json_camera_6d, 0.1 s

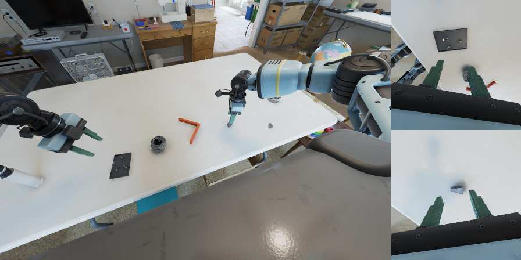R 186 -69 686, 0 60 80, 6 -80 60, 53. L -363 57 465, 25 51 82, 14 -86 49, 50. Base. Head -20 53. Camera 580, 0 -60 -80
{"right": {"position": [0.186, -0.069, 0.686], "rotation": [-0.998, -0.050, 0.036, 0.061, -0.796, 0.602], "gripper": 0.053}, "left": {"position": [-0.363, 0.057, 0.465], "rotation": [-0.959, 0.010, 0.282, 0.136, -0.861, 0.490], "gripper": 0.050}, "base": [0.000, 0.000, 0.000], "head": [-0.349, 0.926]}

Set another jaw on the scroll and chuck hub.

{"right": {"position": [0.186, -0.066, 0.691], "rotation": [-0.998, -0.052, 0.037, 0.063, -0.797, 0.601], "gripper": 0.050}, "left": {"position": [-0.363, 0.057, 0.465], "rotation": [-0.959, 0.012, 0.283, 0.134, -0.862, 0.489], "gripper": 0.050}, "base": [0.000, 0.000, 0.000], "head": [-0.349, 0.926]}
